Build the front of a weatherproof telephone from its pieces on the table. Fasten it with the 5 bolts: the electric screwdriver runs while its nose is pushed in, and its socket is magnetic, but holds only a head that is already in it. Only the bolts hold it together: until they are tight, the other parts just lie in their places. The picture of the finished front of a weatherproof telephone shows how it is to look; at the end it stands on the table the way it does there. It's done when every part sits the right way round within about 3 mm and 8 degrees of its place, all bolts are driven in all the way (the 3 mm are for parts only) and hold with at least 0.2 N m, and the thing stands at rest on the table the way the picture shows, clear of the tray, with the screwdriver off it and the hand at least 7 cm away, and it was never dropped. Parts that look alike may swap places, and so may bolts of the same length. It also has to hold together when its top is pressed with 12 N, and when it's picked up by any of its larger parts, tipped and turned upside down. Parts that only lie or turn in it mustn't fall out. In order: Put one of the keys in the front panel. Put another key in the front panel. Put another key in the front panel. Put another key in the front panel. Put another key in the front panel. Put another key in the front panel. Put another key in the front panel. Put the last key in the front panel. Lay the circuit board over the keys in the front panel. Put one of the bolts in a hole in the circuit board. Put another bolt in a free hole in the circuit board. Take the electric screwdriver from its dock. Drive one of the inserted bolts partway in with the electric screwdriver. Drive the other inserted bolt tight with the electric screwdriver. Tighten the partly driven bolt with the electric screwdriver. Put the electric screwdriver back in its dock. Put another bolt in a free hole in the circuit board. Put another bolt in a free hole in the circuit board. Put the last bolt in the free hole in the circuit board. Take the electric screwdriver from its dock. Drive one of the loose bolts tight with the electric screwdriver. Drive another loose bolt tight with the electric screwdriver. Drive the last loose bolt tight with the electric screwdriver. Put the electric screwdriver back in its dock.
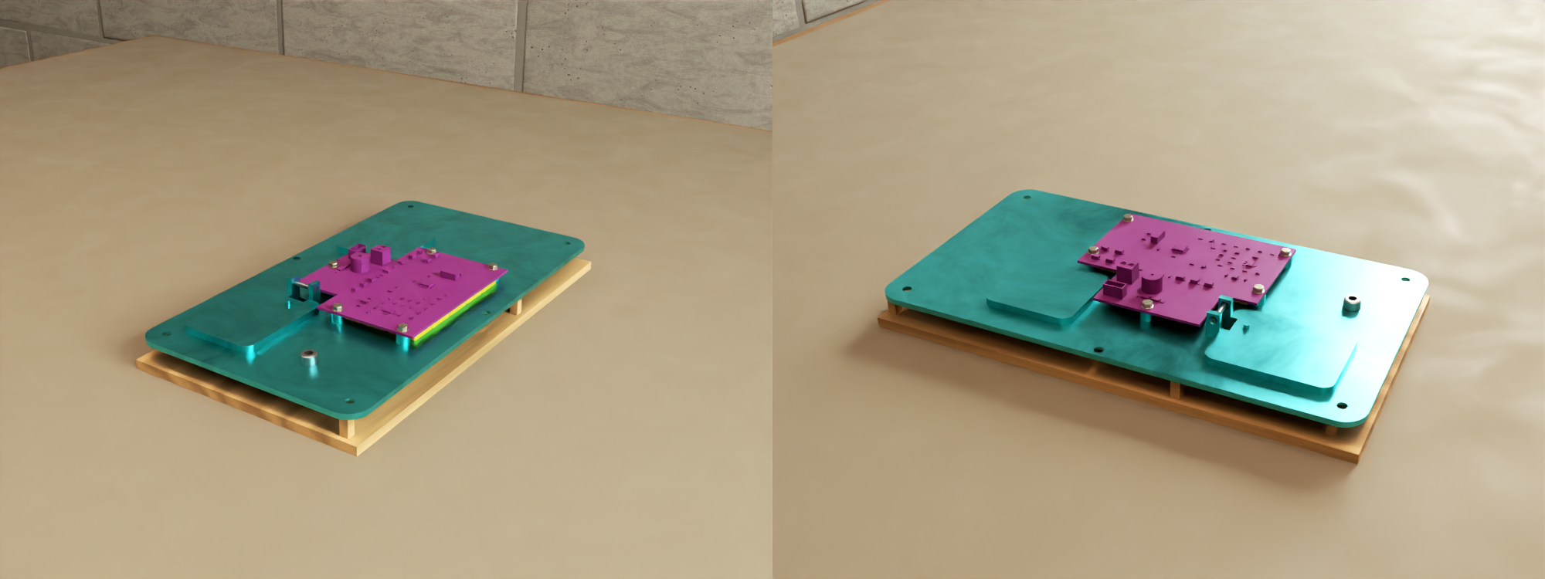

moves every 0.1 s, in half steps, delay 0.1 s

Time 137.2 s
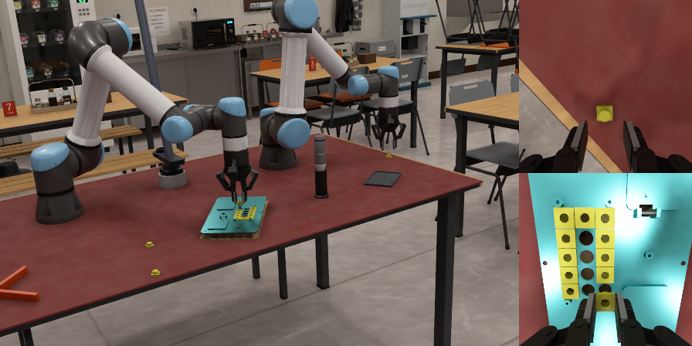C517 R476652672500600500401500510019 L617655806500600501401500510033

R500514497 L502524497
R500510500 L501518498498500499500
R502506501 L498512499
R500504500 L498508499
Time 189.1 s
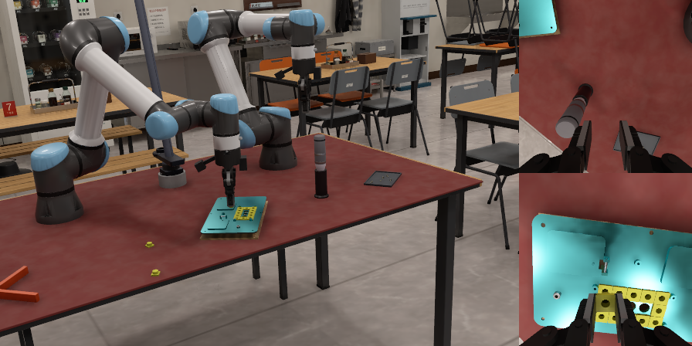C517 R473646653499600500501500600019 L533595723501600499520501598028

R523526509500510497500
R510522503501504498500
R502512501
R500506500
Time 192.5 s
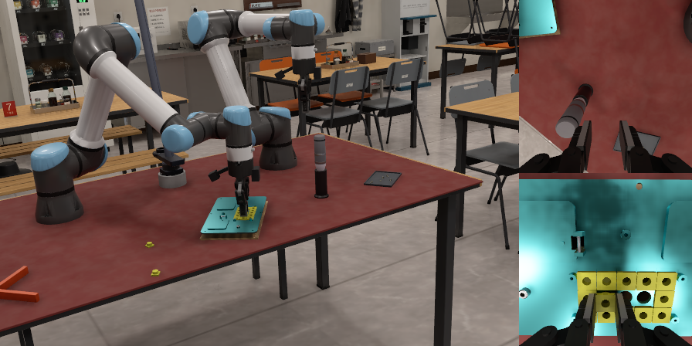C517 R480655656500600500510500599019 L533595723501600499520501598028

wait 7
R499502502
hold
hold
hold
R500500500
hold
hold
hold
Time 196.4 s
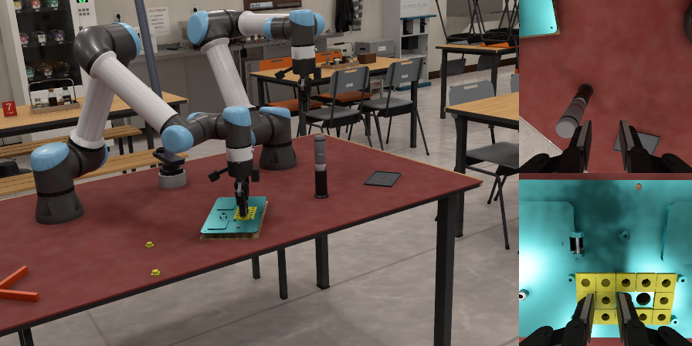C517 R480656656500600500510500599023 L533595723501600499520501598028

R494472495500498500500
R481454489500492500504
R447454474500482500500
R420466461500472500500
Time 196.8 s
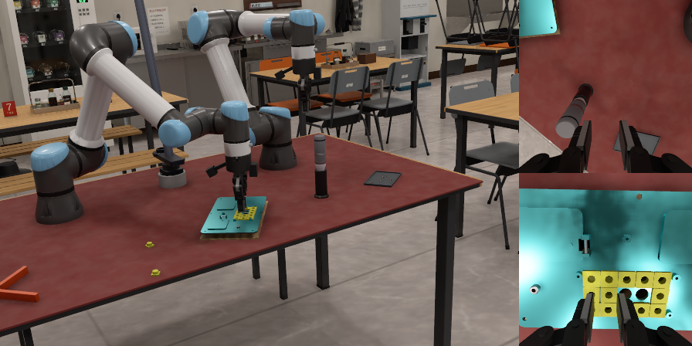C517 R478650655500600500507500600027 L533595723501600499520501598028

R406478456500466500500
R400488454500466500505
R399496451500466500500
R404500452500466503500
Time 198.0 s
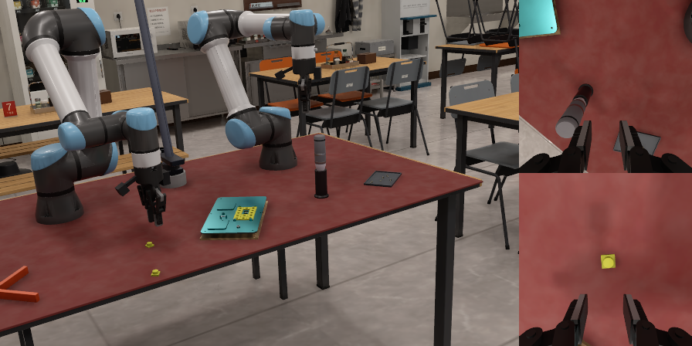C517 R418648626501600500439501580036 L533595723501600499520501598028

R489528495
R497518498
hold
R500502500
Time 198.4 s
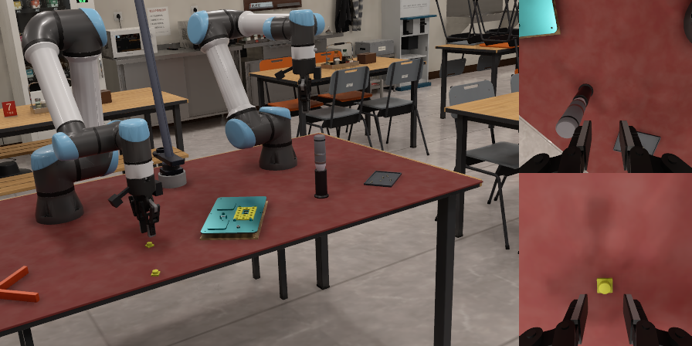C517 R414654625501600500436500577036 L533595723501600499520501598028

hold
hold
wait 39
R500506500500498500496
R501520498
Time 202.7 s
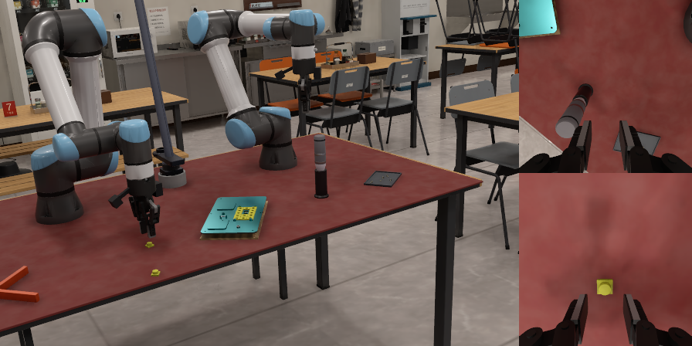C517 R414654625500600500436500577036 L533595723501600499520501598028

R501528498499498502494
R500524500499498502500
R500516500
R500512500
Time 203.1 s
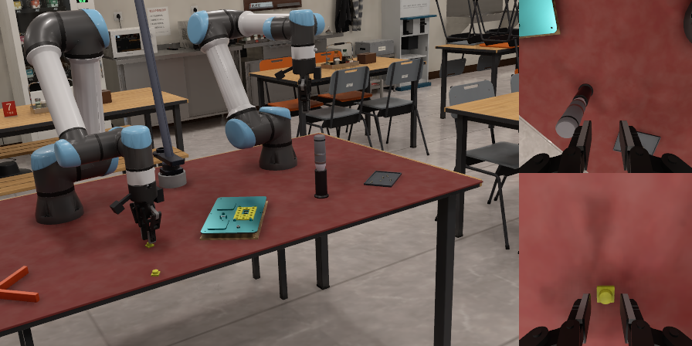C517 R414659624500600499435500576030 L533595723501600499520501598028

R500508500
hold
hold
hold
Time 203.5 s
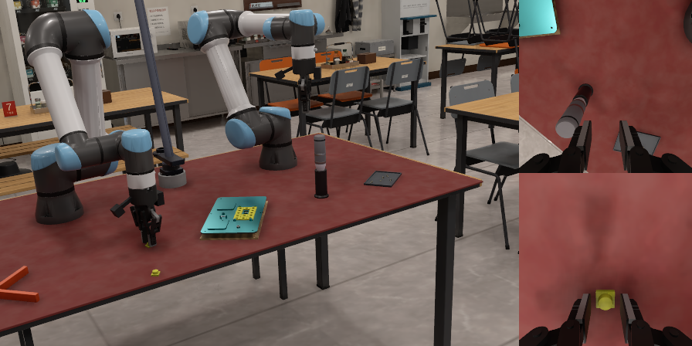C517 R414661624500600499435500576030 L533595723501600499520501598028

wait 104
R500500500500500500480
hold
hold
hold
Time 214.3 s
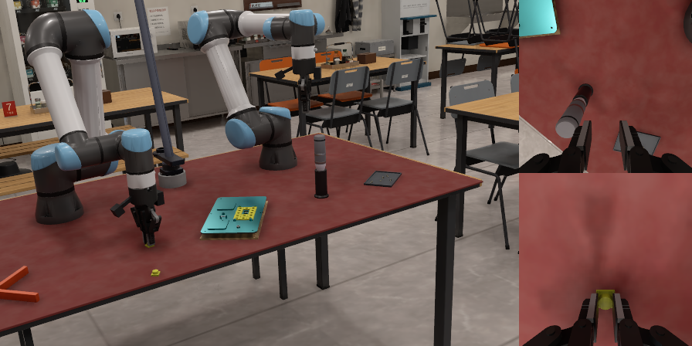C517 R414661624500600499435500576014 L533595723501600499520501598028

R500500500
R500482500500500500495 L501502481503500502500
R500456500 L500504456507498508504
R508432506499496494500 L502510430511496515500
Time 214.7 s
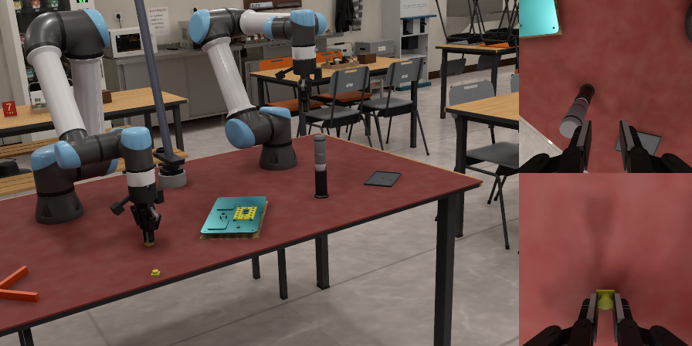C517 R414658624500600499435501576014 L533595720499600501520499598028

R522416514497492488500 L505514409513494519500
R534408525491488481500 L506516398515494521500
R544406535489484475500 L506514393516494522500
R554414542487482471500 L505514392515494523500
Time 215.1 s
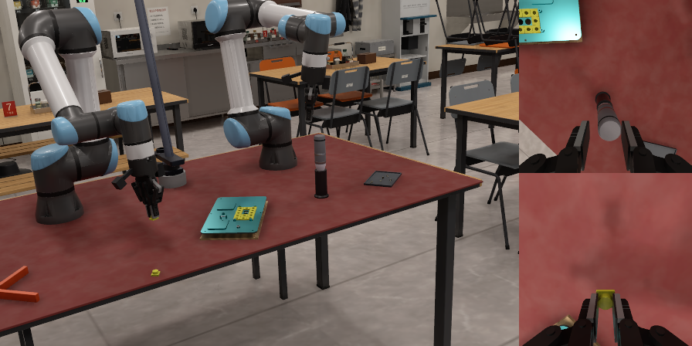C517 R419640628511599494430512570014 L534598701485598511516491598032

R563424549485482469500 L499516393517492525500
R571440555484482468500 L494518394520492527500
R576460558482484470500 L490516399522490528500
R583470563482484470500 L482514403526488532500
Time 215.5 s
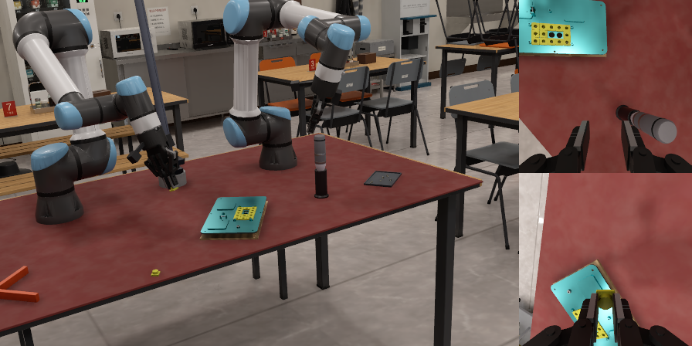C517 R434624639534593485427536558014 L534601677467592524514480597032

R586476568481484471500 L469514403533486536505
R586478568480486470500 L458514422540484540500
R585480567480486470500 L451512445550482544500
R585482570480484470500 L450508453556480546500
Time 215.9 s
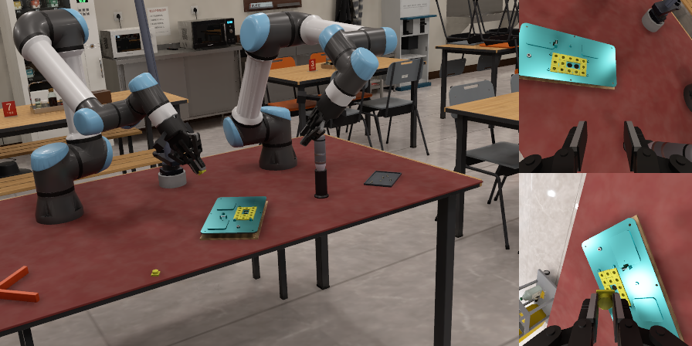C517 R452619654553581476431558543014 L526604659443572541511458590037

R585482570481484471500 L454506454559478545500
R584480569481484471500 L462504450561478542500
R585476567480484470500 L467508446565480540500
R583472563478486469500 L474512471566482538500
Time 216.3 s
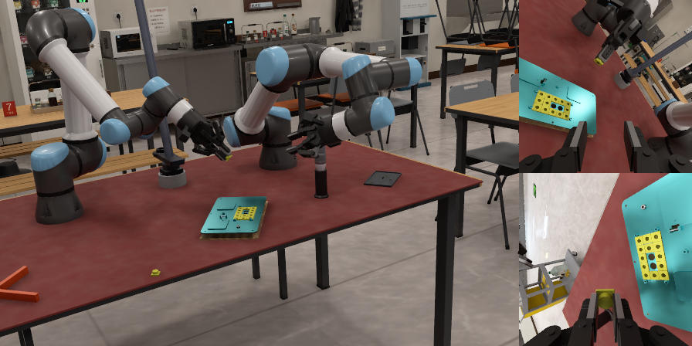C517 R470614669571565473440576526014 L517605648420531552516427567037

R576470558478488472500 L478518506567484537500
R561474549482492477500 L485520544565486533500
R544478535487494483500 L490524575563488529500
R529486521491496489500 L492524593557490524500
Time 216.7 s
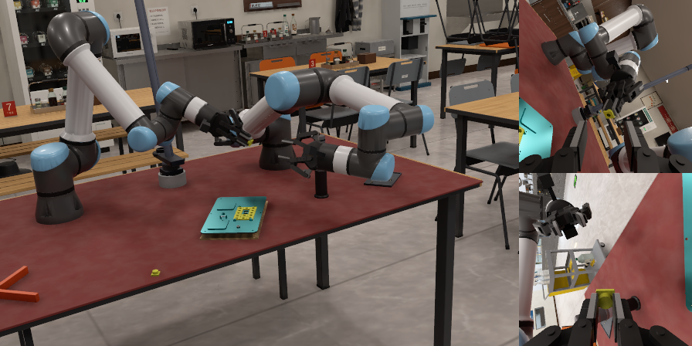C517 R485607681583548470453588510014 L512610653413486547530409529037

R519490511493498492500 L491526597549494518500
R510496507 L484514590538498513500
R503498502 L473502574526498509500
L465490554515500503500
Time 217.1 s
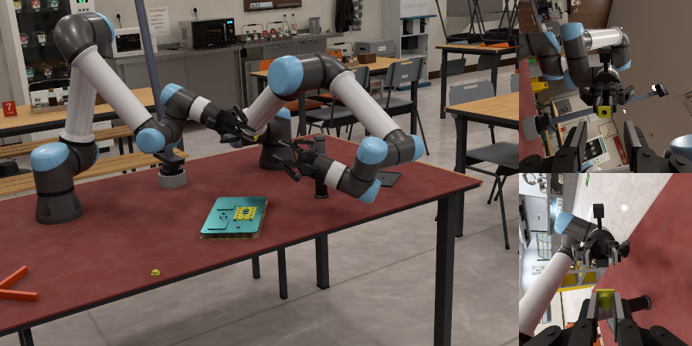C517 R489605683585543470457590506014 L508614672414460533542409499037

L465484534
L471484519500502497500
L480488510
L489494505
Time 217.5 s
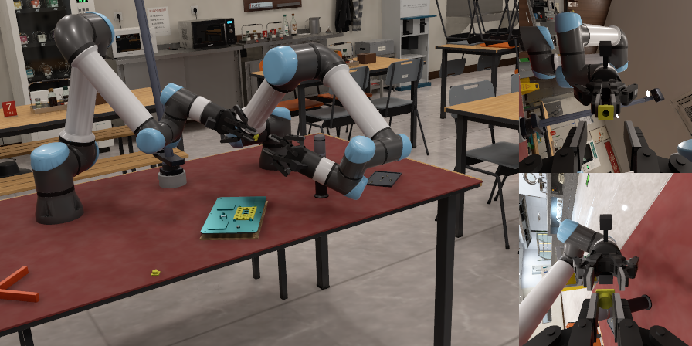C517 R489605683585543470457590506014 L502612678415457530543410494037

R500500500
L499500502500500500500
hold
L500498500
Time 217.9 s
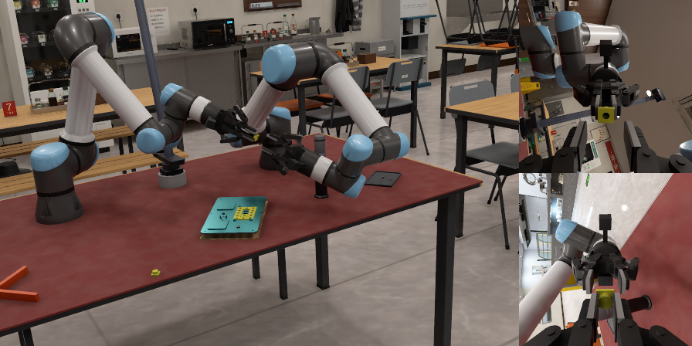C517 R489605683585543470457590506014 L500611679415458531543410495037

hold
hold
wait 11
L494498501500498500503
L483492503500496503503
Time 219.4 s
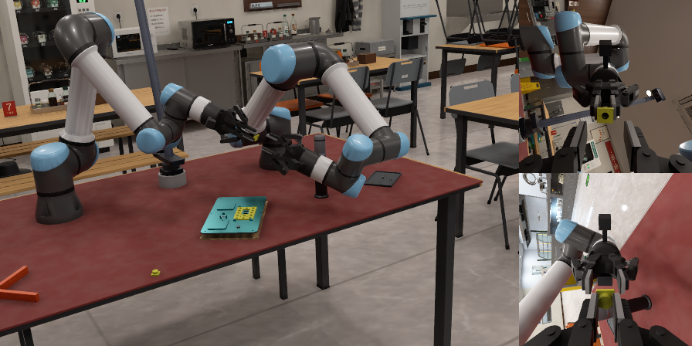C517 R489605683585543470457590506014 L501611679415458531543410495037

L476488505500496503489
L478488506
L484492505500498500500
L489494505
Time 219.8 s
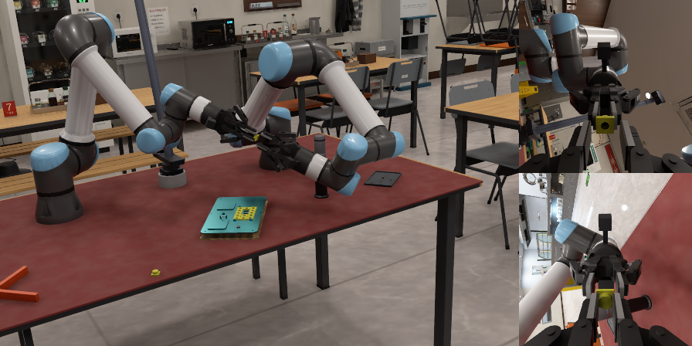C517 R489605683585543470457590506014 L496609680415456529544410495030

L493496502
hold
hold
hold
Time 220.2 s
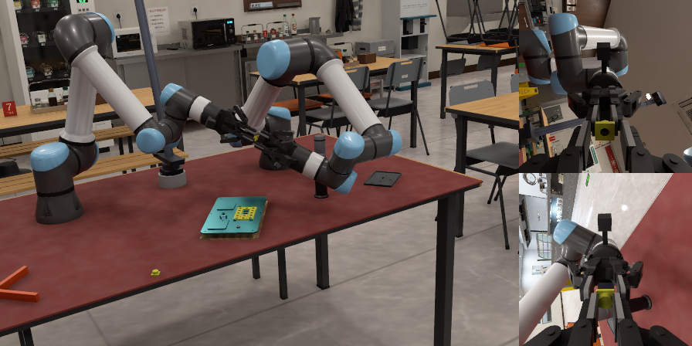C517 R489605683585543470457590506014 L495608680414456528544410496030

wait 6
L500500500500500500483
hold
hold
hold
hold
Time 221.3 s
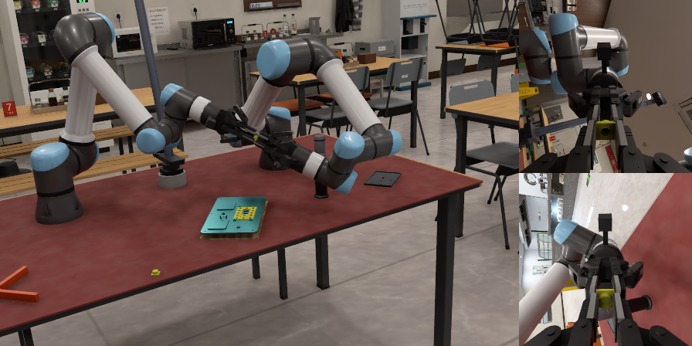C517 R489605683585542470457590506014 L495608680414457528544410496019

L500500500500500500493
L500500500500500500504
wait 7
R500500500500500500514
hold
hold
hold
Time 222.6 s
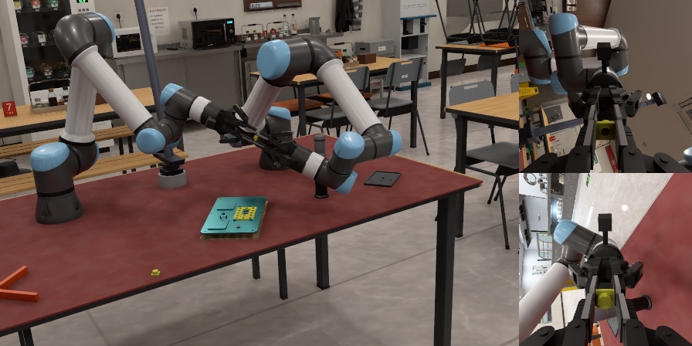C517 R489605683585543470457590506030 L495608680414457528544410496019

R499500502
R482492507
R462478514
R443464520
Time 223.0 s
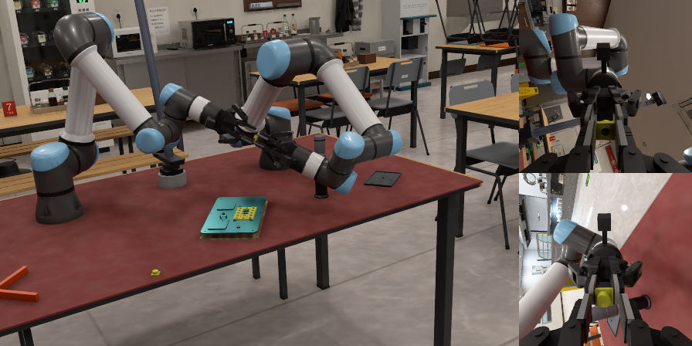C517 R487605684585543470457590506028 L495608680414456528544410496019

R433456520
R440460518
R455470517
R472482512
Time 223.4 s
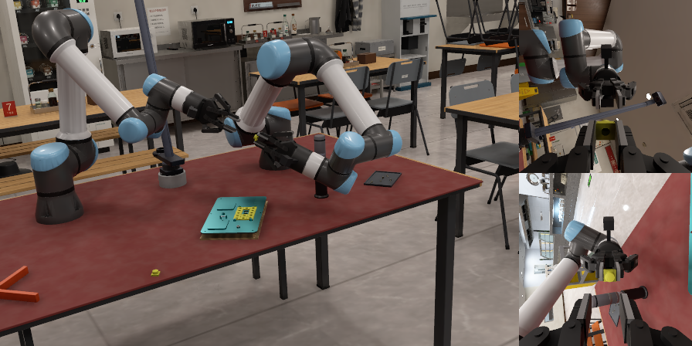C517 R474596688586542470458590506028 L495608680414456528544410496019

R482488507
R492494504
hold
R500500500
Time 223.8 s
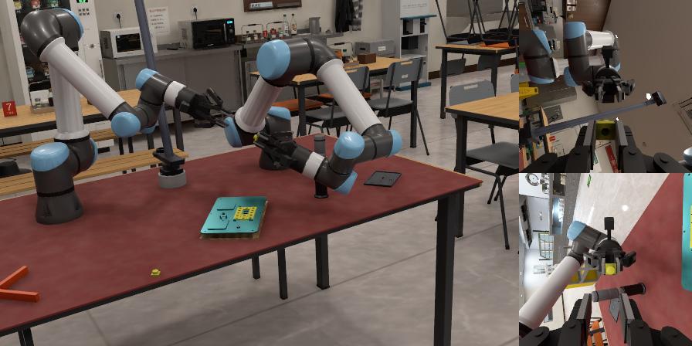C517 R470593690585542470457590506028 L495608680414456528544410496019

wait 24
R500500497 L500500500502500497500
R493510480508502503500 L496508495519504481500
R484520461517506507505 L491518491534508463500
R476530438525512511500 L488526489549510447500
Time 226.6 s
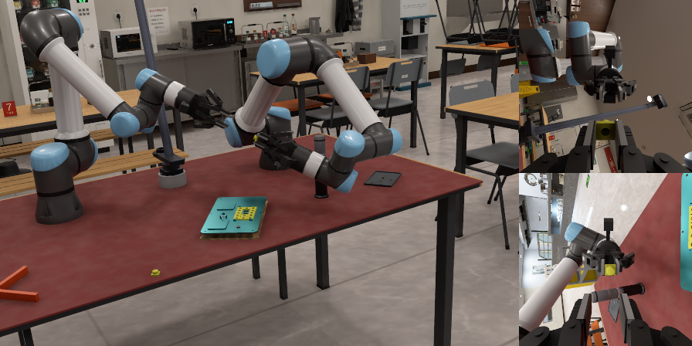C517 R469594688585544470456590508028 L494609680413460527539409490019

R471538422529516514500 L488530486559510436500
R467542414530518517500 L486532485563506434500
R467542414530520517500 L483534485564502433500
R467544414530522517500 L483534485566496434500
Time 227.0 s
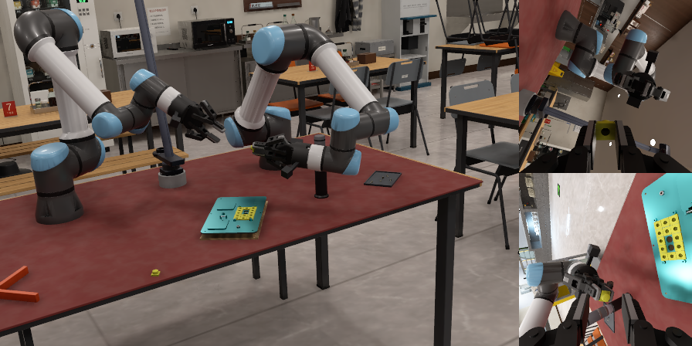C517 R463602672577558472450581531033 L492616677403489523497414450019

R467544414530522517500 L483534485564488436500
R467546414529524518500 L485534484563478434500
R465546415527524517500 L485532484562470436500
R464546417527524517500 L486530485558462438500
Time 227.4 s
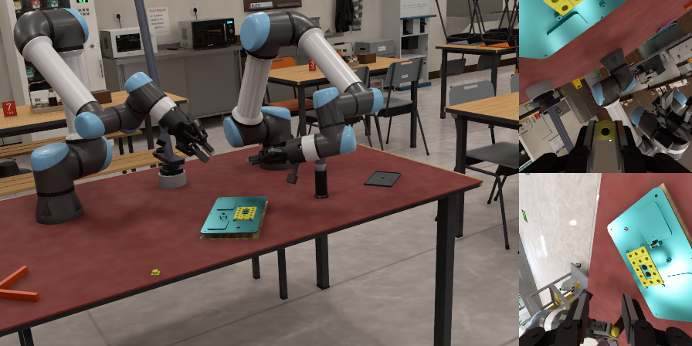C517 R456612653564573475449565556033 L488624674405526519471457414019

R465544415526524519504 L489532487555458439500
R465544412523526519500 L488532486553454437500
R465542415523528519500 L488532486552452439500
R469538420519526519500 L488532486546450444500
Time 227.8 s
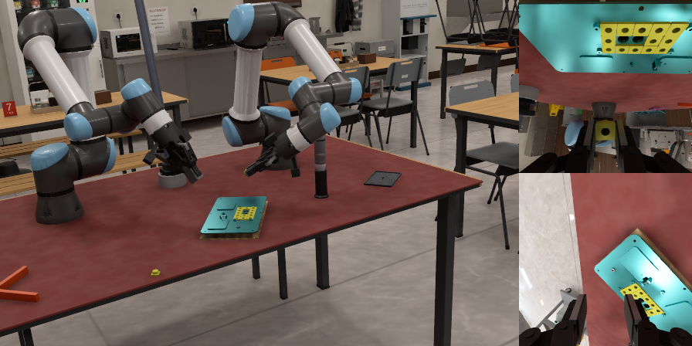C517 R448622634550585481454545577037 L486631670420559512492508401019

R471538424517524517500 L491532486538448448500
R468538425516526519500 L492530487534446450500
R466536428514526518500 L491528489529442454500
R467536426514526518503 L489528487523438455500
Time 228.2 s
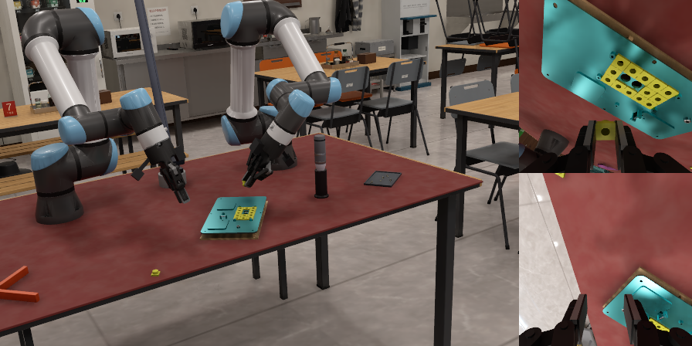C517 R441631617534593486465527590037 L484637666445583507538533413019

R471538424514526518503 L489528487517436456500
R471538424514526518503 L491528489513436455500
R473536428514524518496 L493528490511436458500
R474534431511524518500 L494528491508442461500
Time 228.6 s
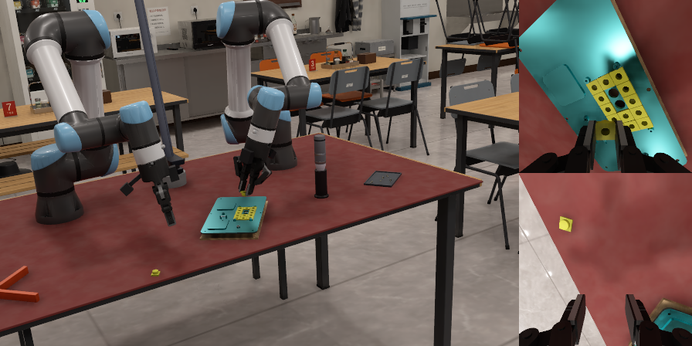C517 R434639600520598492481512598040 L482643663472596500582524447019

R472534433509524519500 L496528492506450465500
R474534437507522518500 L496528495504460474500
R479532447507520515500 L498526496503474482500
R486532465505514511500 L498524499503486490500
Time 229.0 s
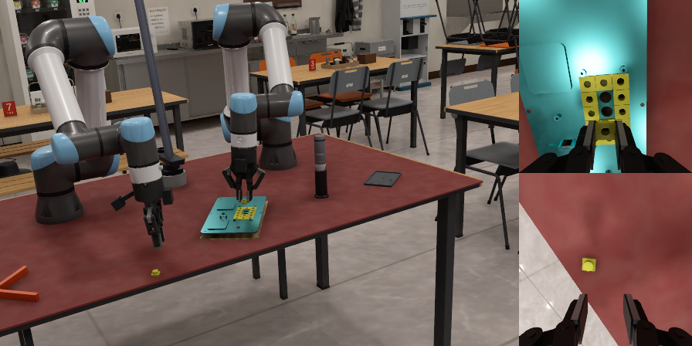C517 R428647586505600498498502600036 L481648661496600498599504484019

R493530482501506506500 L499518502
R499524492
R500518497
R500508500
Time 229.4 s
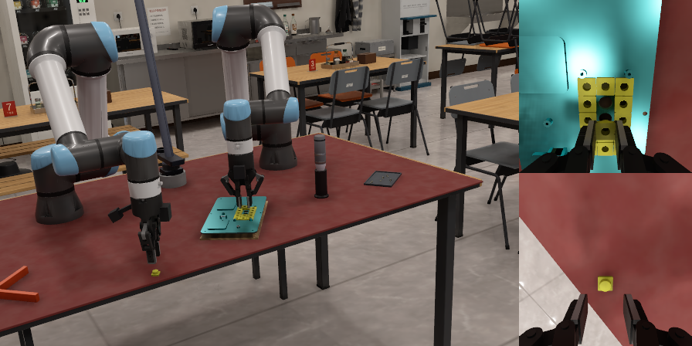C517 R426653580500600500505500600036 L480652661501600499599499490019

L500500500
hold
hold
hold
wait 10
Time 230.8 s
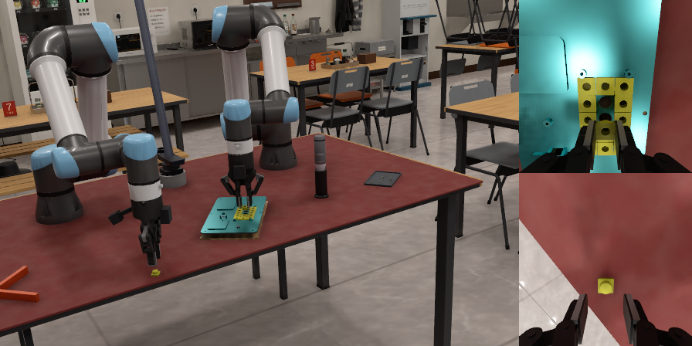C517 R426654580500600500505500600036 L480652661501600499599499490019

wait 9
R500500500500500500496
R500510500 L500506500
R500524500500502500496 L500514500
R497530500 L500516500
R497524500 L500512500
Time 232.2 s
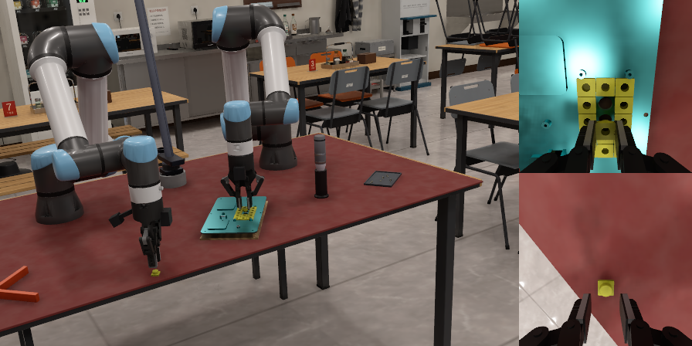C517 R426656580500600500505500600030 L480653661501600499599499490019

R500514500 L500508500
R500512500 L500506500
L500504500
L500504500
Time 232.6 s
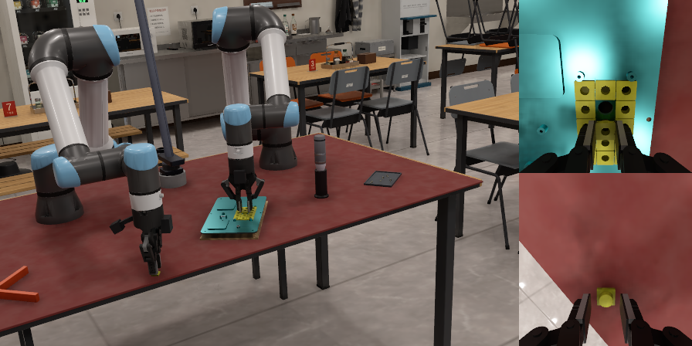C517 R426660580500600500505500600030 L480656661501600499599499490019

hold
hold
L500500500
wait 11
R499502502
hold
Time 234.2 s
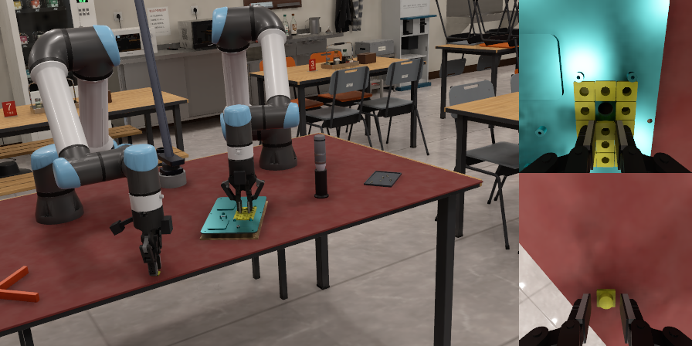C517 R426661580500600500505500600030 L480656661501600499599499490019

R500500500
hold
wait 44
R500500500500500500480 L500500500500500500515
L500500500500500500504
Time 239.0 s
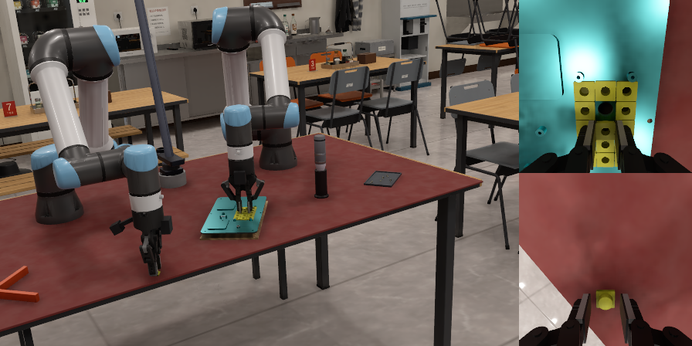C517 R426661580500600500505500600030 L480656661501600499599499490019

hold
hold
R500494500 L500494500
R502472501500502500495 L500476500
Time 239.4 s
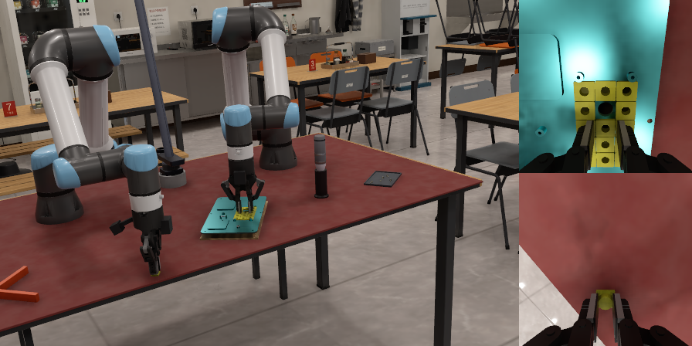C517 R426661580500600500505500600014 L480656661501600499599499490023

R502446504504502501500 L494452501494504501503
R500424517519508501500 L481428509480512500500
R499414532534516500500 L467416518468520499505
R503410544548522498500 L456416523460526500500
